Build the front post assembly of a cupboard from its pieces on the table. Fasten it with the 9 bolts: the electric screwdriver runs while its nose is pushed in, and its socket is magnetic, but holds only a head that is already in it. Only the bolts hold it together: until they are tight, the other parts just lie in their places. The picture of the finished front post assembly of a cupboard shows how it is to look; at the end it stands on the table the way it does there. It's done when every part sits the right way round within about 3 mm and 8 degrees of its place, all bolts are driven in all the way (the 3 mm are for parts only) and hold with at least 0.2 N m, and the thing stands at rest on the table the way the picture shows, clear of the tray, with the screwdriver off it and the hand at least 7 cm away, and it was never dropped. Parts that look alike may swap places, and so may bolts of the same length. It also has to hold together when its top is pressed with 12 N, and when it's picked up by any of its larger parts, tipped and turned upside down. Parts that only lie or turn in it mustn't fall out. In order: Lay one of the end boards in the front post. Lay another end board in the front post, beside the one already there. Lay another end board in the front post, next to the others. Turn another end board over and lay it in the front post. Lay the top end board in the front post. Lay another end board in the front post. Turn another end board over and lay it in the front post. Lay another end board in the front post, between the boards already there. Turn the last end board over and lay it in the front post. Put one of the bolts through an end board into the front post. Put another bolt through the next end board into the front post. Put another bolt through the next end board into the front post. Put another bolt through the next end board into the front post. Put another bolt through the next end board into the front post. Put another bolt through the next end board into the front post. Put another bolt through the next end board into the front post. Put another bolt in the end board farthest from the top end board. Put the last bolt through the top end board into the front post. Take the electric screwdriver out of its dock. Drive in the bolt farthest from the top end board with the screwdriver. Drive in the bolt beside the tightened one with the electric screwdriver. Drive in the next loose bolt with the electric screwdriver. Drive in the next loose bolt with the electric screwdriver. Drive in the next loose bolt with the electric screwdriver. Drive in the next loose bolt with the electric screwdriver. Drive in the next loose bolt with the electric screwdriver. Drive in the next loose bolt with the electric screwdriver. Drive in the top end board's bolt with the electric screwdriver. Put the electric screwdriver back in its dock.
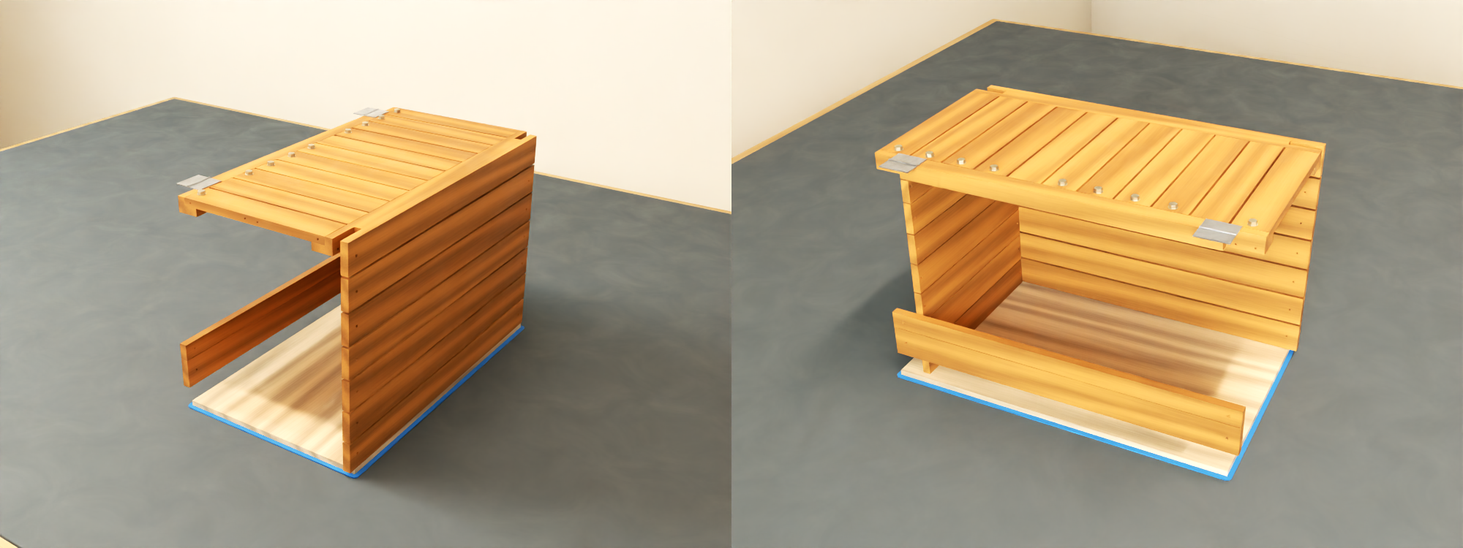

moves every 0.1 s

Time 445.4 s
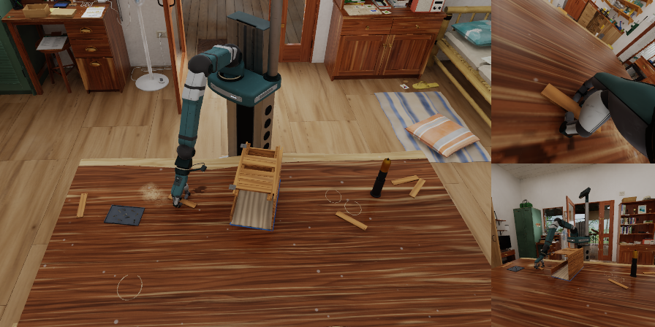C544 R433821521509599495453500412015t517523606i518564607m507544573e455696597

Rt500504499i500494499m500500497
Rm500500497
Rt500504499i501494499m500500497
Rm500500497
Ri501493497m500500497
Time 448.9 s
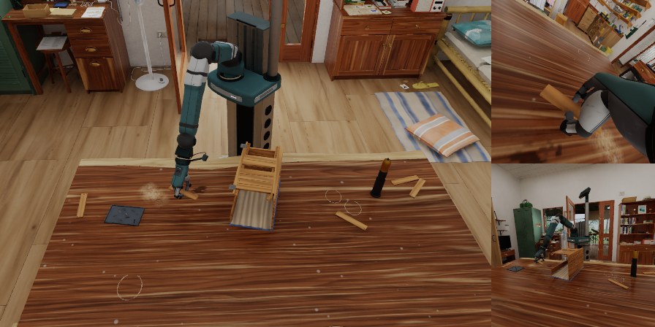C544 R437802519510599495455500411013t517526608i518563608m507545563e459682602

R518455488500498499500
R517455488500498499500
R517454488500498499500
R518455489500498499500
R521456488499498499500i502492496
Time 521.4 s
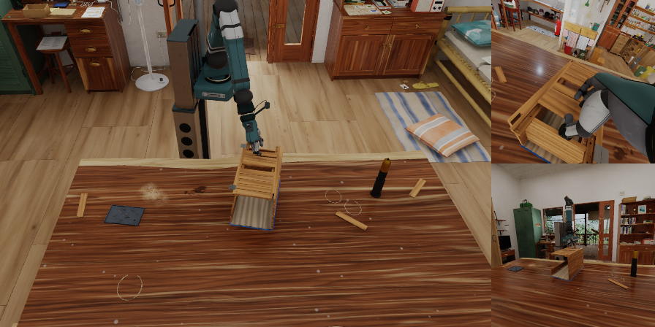C544 R518764544539592494485500401023t517520606i517573608m507544574e481648629

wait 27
R500499500
R499493500
R497485499500501500500
R487485497500502501500
R476489494500503502500
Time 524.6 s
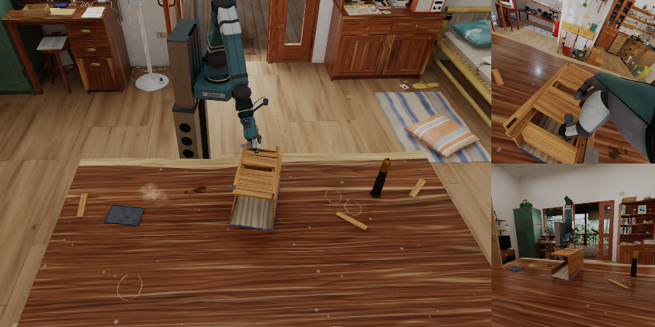C544 R514759544538592493483500401023t517520606i517573608m507544574e479646632

R467496492501504503500
R460500490501505504500
R456503492501505504500
R455504494501505504500t500499500i500501499
R454503496501505504500
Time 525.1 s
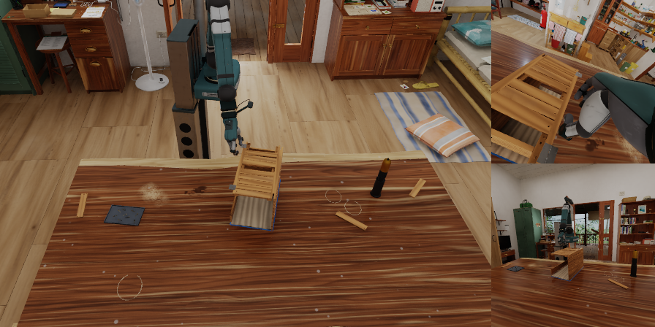C544 R493759540531595492474500403024t517520606i517574607m507544574e473646632

R453502498501506504500i500501500
R457502499501505504500
R463502500501504503500
R470502501501503503500
R477502501500503502500
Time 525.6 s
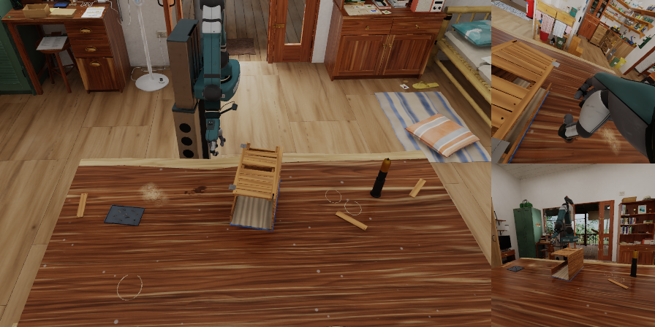C544 R474761541525597491467500406025t517520606i517575608m507544574e467645632

R485501501500502501500
hold
hold
hold
hold
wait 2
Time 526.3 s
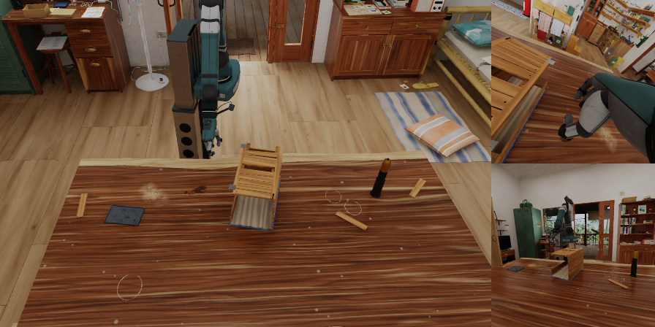C544 R471761541524597491465500406025t517520606i517575608m507544574e466645633

R502500500500499500500 B507500507
R509500501500498500500 B522500521
R521500503500496500500 B537501537
R528500504500494501500 B547502547
R523500505500495500500 B547502548
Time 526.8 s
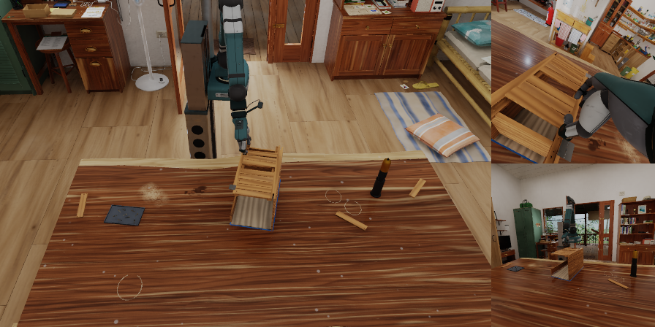C544 R510761544525597495483500402025t517520606i517575608m507544574e485645633

B540502539
R496500500500501500500 B526501525
R483499495500503500500
R475499492500505500500
R477500493500505499500
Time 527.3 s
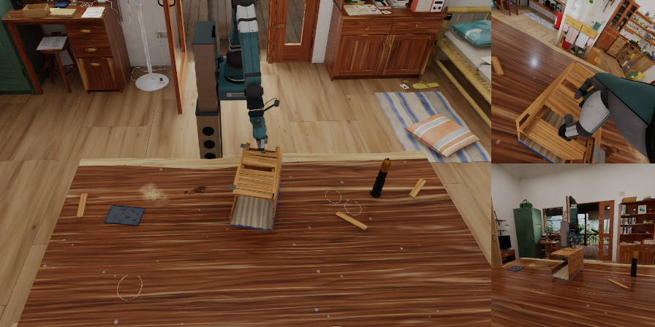C544 R520761545525597496484500401025t517520606i517575608m507544574e499645634

R488500496500503500500
R496500498
hold
hold
hold
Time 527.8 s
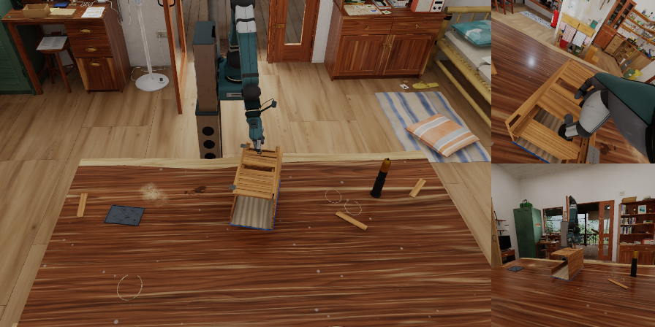C544 R518761544525597496483500402025t517520606i517575608m507544574e498645634

hold
hold
hold
hold
hold
R505502500500500499500
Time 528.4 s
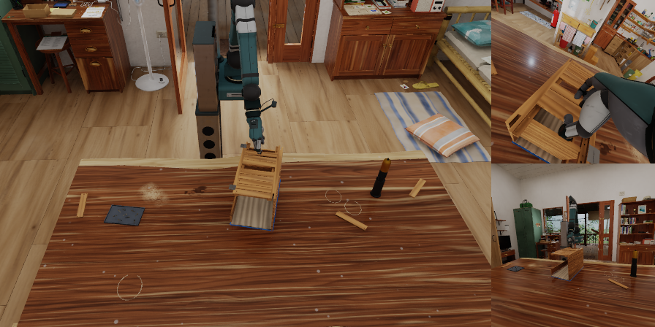C544 R519761544525597495483500402025t517520606i517575608m507544574e498645634

R512506499500500498500
R518509498499500497500
R522511497499500496500
R521510497499500496500
R517509498500500497500
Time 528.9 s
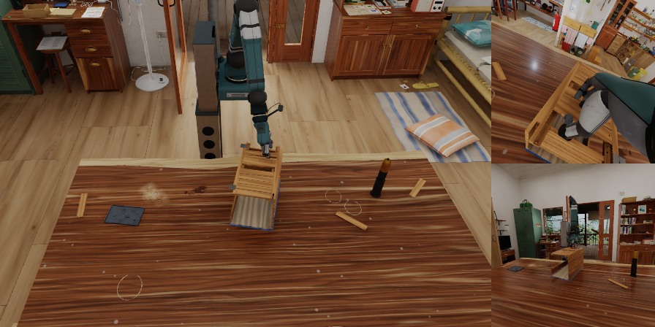C544 R528766542531595494483500401025t517520606i517575608m507544574e501648629

R511507500500500498500
R506506501
R503507501
R501508500
R500506500
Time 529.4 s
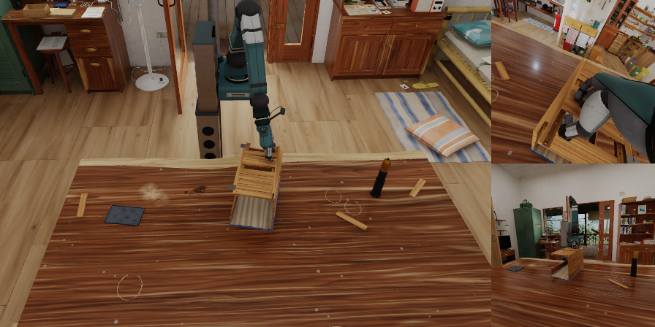C544 R531770542532595495483500401025t517520606i517575608m507544574e503650626

R500502500
hold
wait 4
Rt500504500i500495500
hold
R501500500i500495500
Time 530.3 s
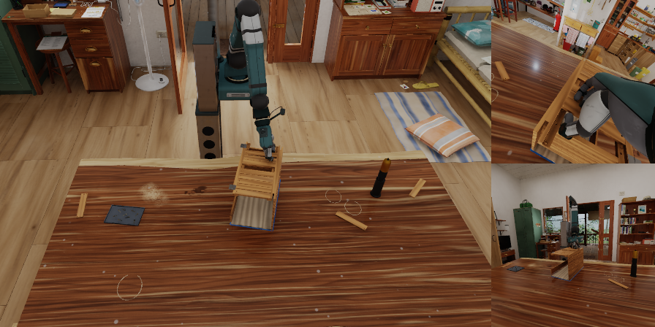C544 R531770543532595494483500401020t517522606i517571608m507544574e503650625

Ri501495500
Rt500503500
Ri500498500
Rt501503500
Rt501500500i500498499
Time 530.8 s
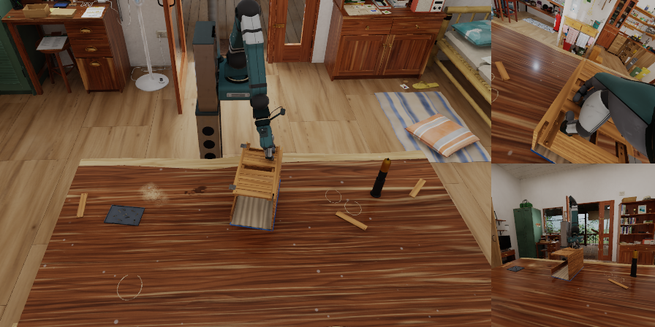C544 R531770543532595494483500401013t517527606i517566608m507544574e503650625

Rt500501500i500497499m500500497
hold
Ri500502500m499500501
hold
Ri500502501m500500502
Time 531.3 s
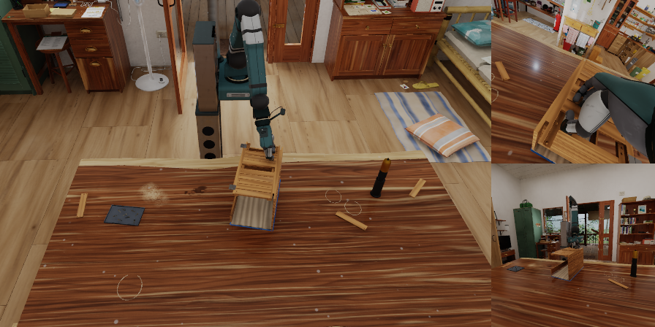C544 R531770543532595494483500401013t517527606i518566608m506544574e503650625

Rm500500501
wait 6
Rt500496500i499505499
hold
Ri499503500
hold
R500498500t500498500i500502500
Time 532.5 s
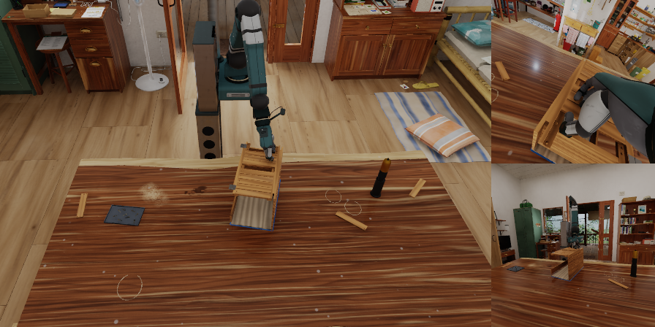C544 R531770543532595494483500401019t517524606i517571608m506544574e503650625

R500493500t499498500
R500488500t499497500i500502500
R500488500
R500491501
R500495500
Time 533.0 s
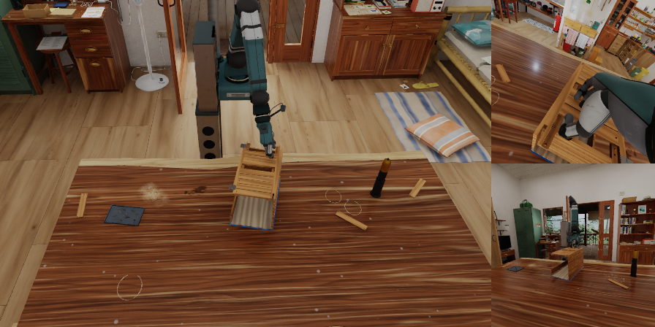C544 R531765543532595494483500401023t516520606i517573608m506544574e502648629

hold
R500500500
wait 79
R501497500
R502489500
R508483500499498500500t500499500i500501500
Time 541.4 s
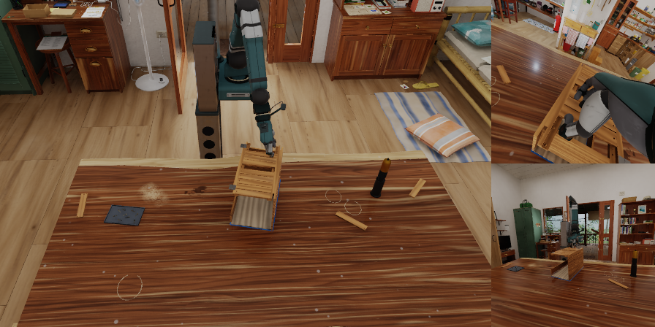C544 R531763543532595495483500401023t516520606i517573608m506544574e502647630

R522485501498493502500
R537492503498488503500i500502500
R548497505497486503500
R552500508497485502500t500499500
R553500511496485502500
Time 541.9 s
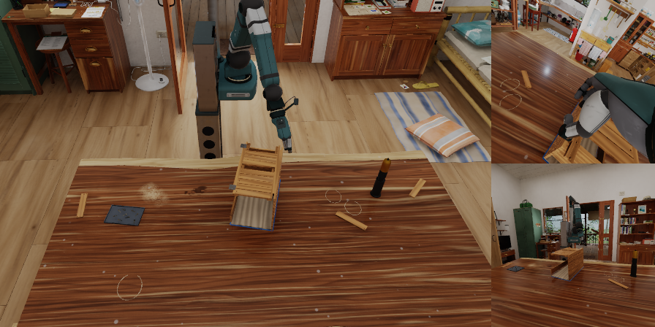C544 R550759544528596497504495400025t516519606i517575608m506544574e508648632

R553499512496485502500t500498500i500501500
R552500514496485503500
R550500517496485502500i499501500
R549502521496486502500
R548505523496486502500t499499500i499501500
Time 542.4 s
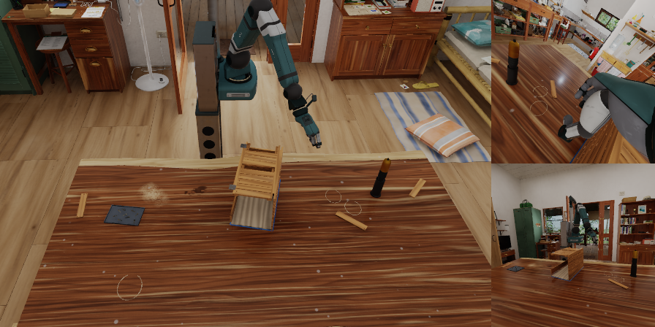C544 R576759551524597497531489406027t517518606i516576608m506544574e517650631

R545512523496487502500i500501500
R542520521496488501500
R538528519497489501500
R533535518497490501500
R528539517498492500500
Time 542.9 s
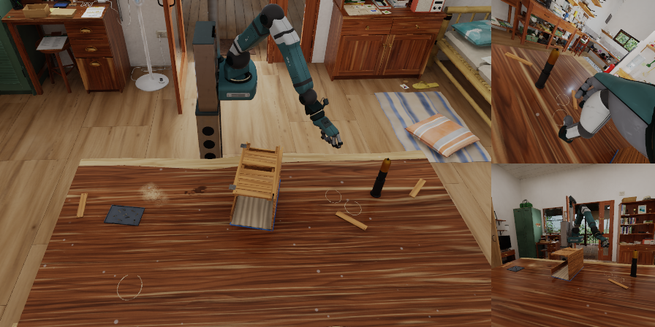C544 R597771561522598496552485416028t516517606i516577608m506544574e529658628

R523542516498493500500
R521543515498494500500
R520543514498494500500
R520543514497494500500
R519542515497494500500
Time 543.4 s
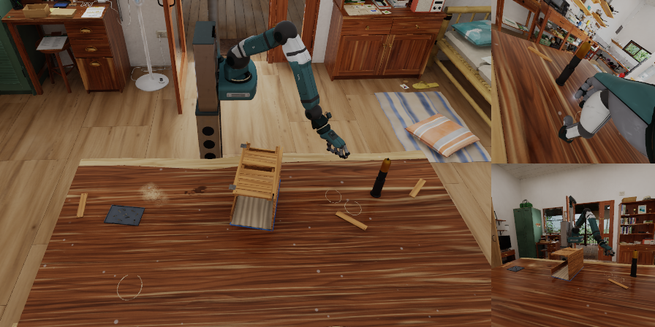C544 R608794568521598495562482423028t516517606i516577608m506544574e543673622

R517538515498494500500
R514532514498495501500
R511525510499496500500
R508518507499498500500
hold
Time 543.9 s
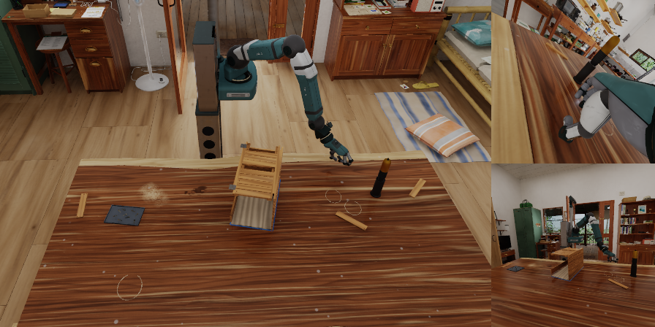C544 R615810573521598494568481429028t516517606i516577608m506544574e552686620

R501502501
R500500501500500500500
hold
hold
hold
hold
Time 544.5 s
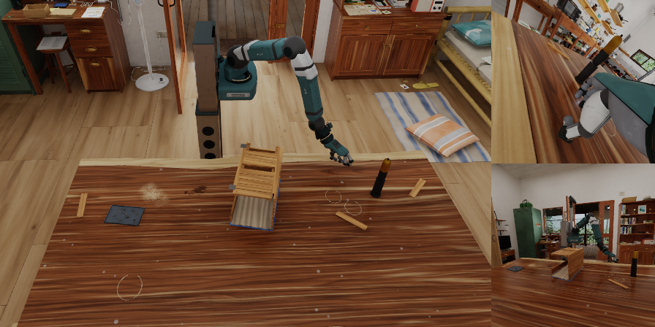C544 R616810574521598494568481429028t516517606i516577608m506544574e552686620

R499500499 B503500496
R496500494500501500500 B513500485
R490500485500503500500 B526499468
R484501474500506500500 B540498448
R476501467500508500500 B550496434
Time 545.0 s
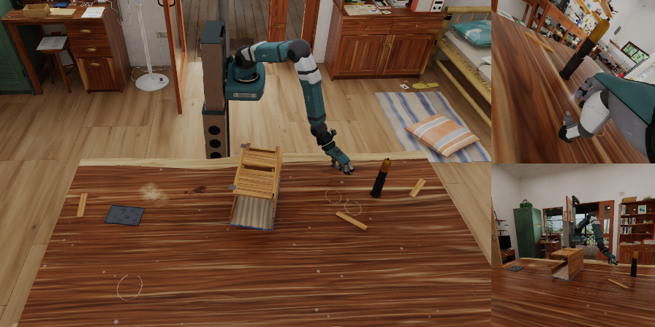C544 R613810555520598490557480420028t516517606i516577608m506544574e556686613

R474501470500507500500 B557495426
R478501479500505501500 B561494423
R485500488500503500500 B562494424
R494500495 B559494429
R502500501500499500500 B553495438
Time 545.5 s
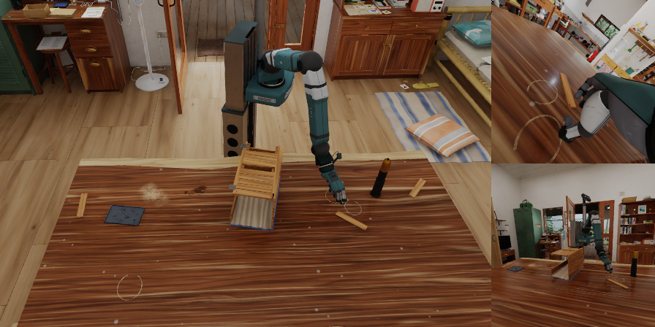C544 R600810515515598484527481406028t516517606i516577608m506544574e564686588

R511500506500497500500 B544496451
R521499511500496500500 B531497466
R528499515500494500500 B517498483
R532499518500493500500
R531499517500494500500
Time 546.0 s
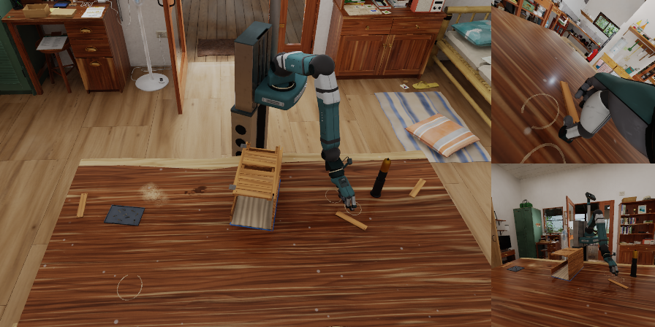C544 R612810510515598485528481406028t516517606i516577608m506544574e575686581

R522499512500496500500
R511500506500498500500
R505500503
hold
hold
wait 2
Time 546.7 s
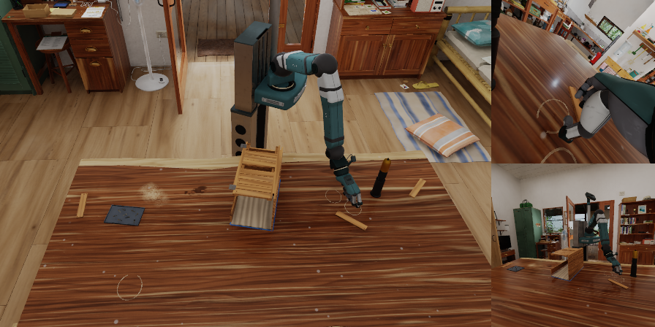C544 R616810513516598486531481407028t516517606i516577608m506544574e578686582

hold
R500500500500500500500 B500500500
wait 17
R500500499
R503501494
R508503487
R513505479
R516506474
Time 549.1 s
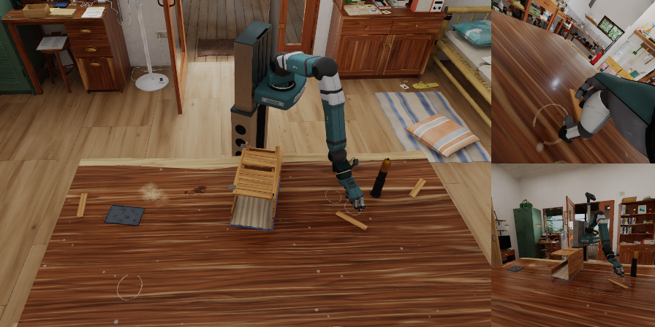C544 R619811507516598486531481407028t516517606i516577608m506544574e579690581

R518507468
R519507463499500500500
R519506465
R517504470
R513504477499500500500
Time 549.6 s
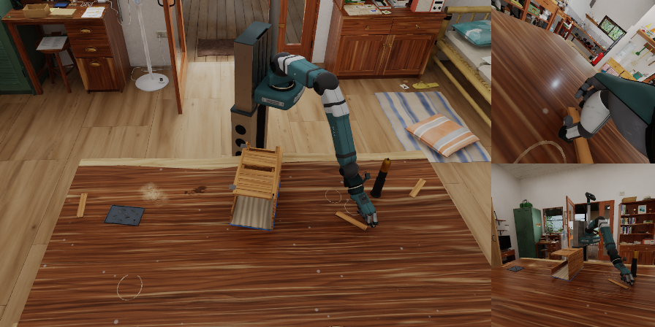C544 R629815490516598486532481407028t516517606i516577608m506544574e582705577

R509506484
R504508491
R501509495
R495506492499501500500
R490502486500502500500
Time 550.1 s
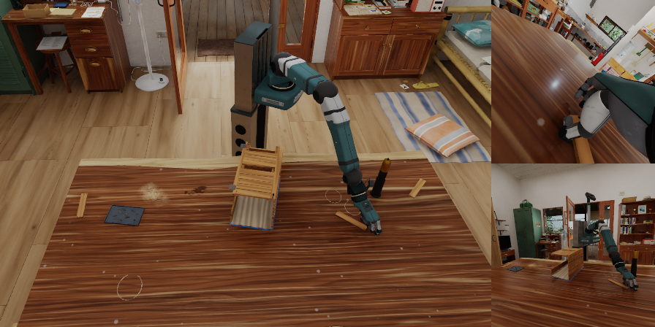C544 R630819484516598485532481407028t516517606i516577608m506544574e582713575

R485500479500504500500
R481501476500504500500
R478502478500504500500
R476500480499504500500
R478499484499504500500
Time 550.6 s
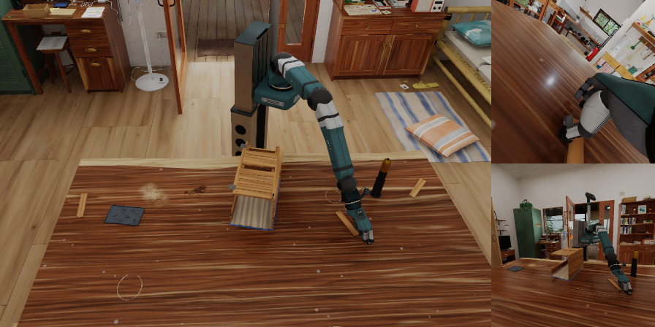C544 R620819473515598484525481405028t516517606i516577608m506544574e576720572

R482499489500503500500
R494499498501501500500
R503499508502500500500
R504499515506500501500
R501499518510500502500
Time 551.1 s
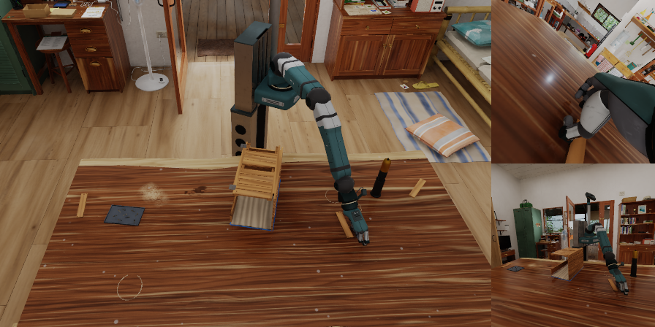C544 R617819474514598488523485404028t516517606i516577608m506544574e575718572

R498499520512501503500
R496501522514501504500
R497501521513502504500
R498501518511502503500
R499500514509501502500
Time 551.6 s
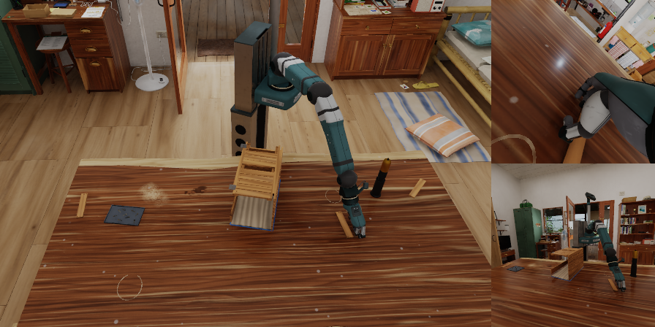C544 R615819485509599510520508402028t516517606i516577608m506544574e576712573

R498500510507501502500
R493500502504502501500
R485500495501503500500
R478499492500503500500
R472499492500504500500
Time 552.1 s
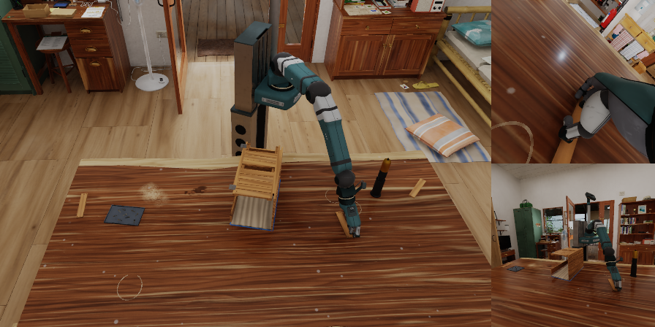C544 R610819486508598516516514402028t516517606i516577608m506544574e574711572

R468499494500505500500
R466499497500506500500
R466500501500505500500
R466500506500505500500
R467500511500505500500
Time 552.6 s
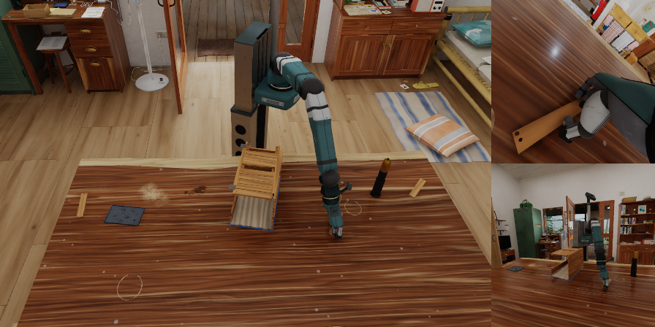C544 R592819486510598515507514401028t516517606i516577608m506544574e566705571

R468499516501504500500
R471499520501504500500
R474499522500503500500
R479499524500502500500
R483499525501502500500
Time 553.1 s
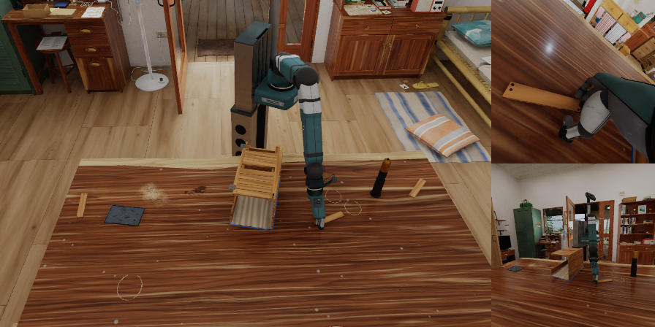C544 R578818497511598514500514401028t516517606i516577608m506544574e559694573

R487500521
R492501516
R504502510499499500500
R515502506498497499500
R523502504497496499500
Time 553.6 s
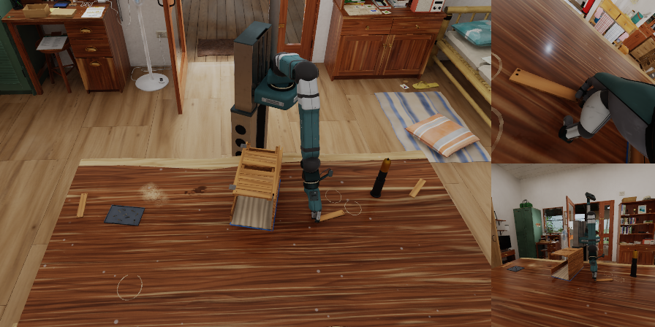C544 R577819505511599512500512401028t516517606i516577607m506544574e560690575

R526503503496495499500
R526503502496495499500
R527503502497496499500
R527503501497496499500
R528503502497495499500i500500501
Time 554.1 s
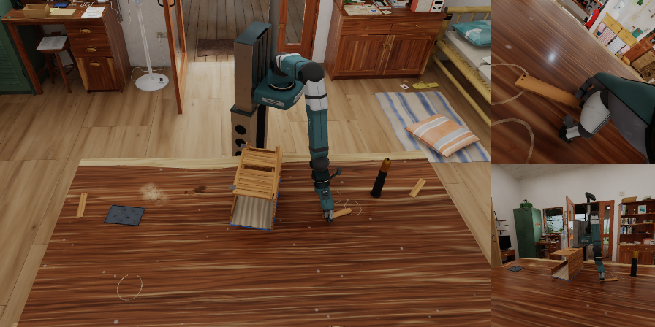C544 R590819505512599506508505400028t516517606i516577607m506544574e566691575

R527503502497495499500
R526503503497496499500
R519502501497497498500
R512503500
R506503500
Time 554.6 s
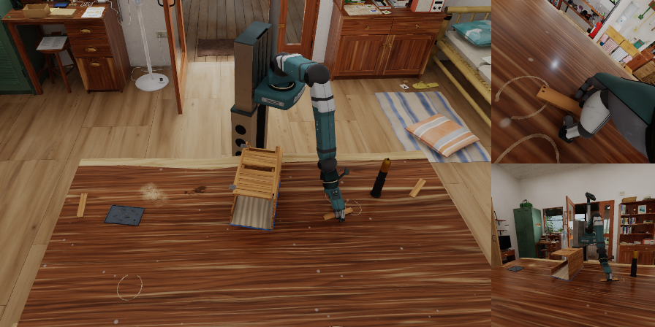C544 R601821505514599502514500401028t516517606i516577608m506544574e571694576

hold
hold
hold
Rt501499500
Ri500500499
hold
hold
hold
Ri500500501
hold
hold
Rt501498501
hold
R500501500
Rt500499500
hold
hold
hold
hold
hold
hold
hold
hold
hold
Rt500499500
hold
hold
hold
hold
hold
hold
hold
hold
hold
hold
hold
hold
hold
hold
hold
hold
hold
hold
hold
hold
hold
hold
hold
hold
Rt500499499
hold
hold
hold
hold
hold
Ri500500499
hold
hold
hold
Rt499499500i500500501
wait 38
Rt500500499
hold
hold
Rt500499500
hold
